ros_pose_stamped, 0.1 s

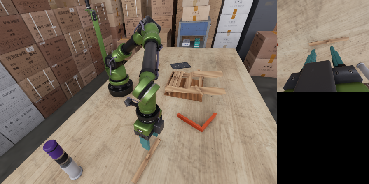R -27 -485 93, 0 0 -100, -84 -55 0, 50. Camera -134 -724 504, 27 76 -60, 91 -40 -10
pose: {position: {x: -0.0268, y: -0.4849, z: 0.0926}, orientation: {x: -0.880, y: 0.475, z: -0.002, w: 0.002}}
gripper: {position: 0.0498}

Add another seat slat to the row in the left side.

pose: {position: {x: -0.0413, y: -0.4982, z: 0.0546}, orientation: {x: -0.878, y: 0.479, z: -0.003, w: 0.001}}
